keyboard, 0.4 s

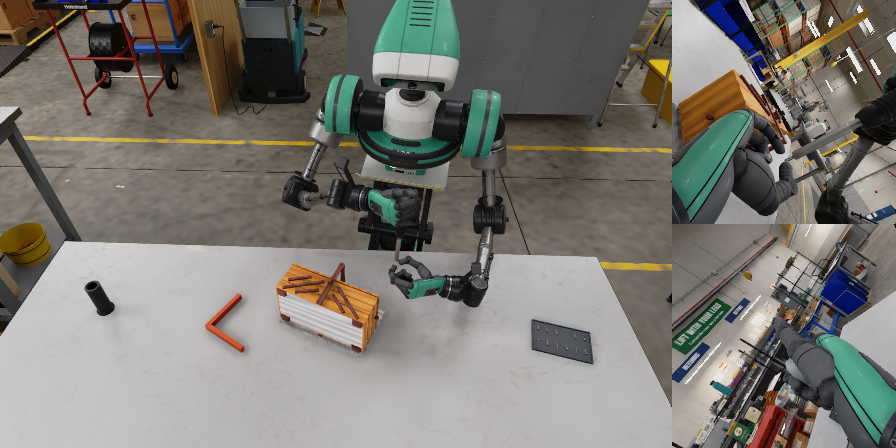R 203 661 794, 97 -19 17, 16 -6 -98, 0, tips 67 95 79, 22 36 75, 5 32 67, -11 32 64, -29 44 73. L 144 884 784, -70 -18 70, 71 0 71, 4, tips 18 -34 106, 18 -61 107, 6 -44 68, -10 -40 61, -22 -40 55. Base. Camera 1053, -1 69 73, 100 1 0

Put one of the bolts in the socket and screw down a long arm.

R> a2 r11 s1 little 0 -1 -1 L> d8 f1 s8 middle 0 0 2 ring 0 0 1 little -1 0 2
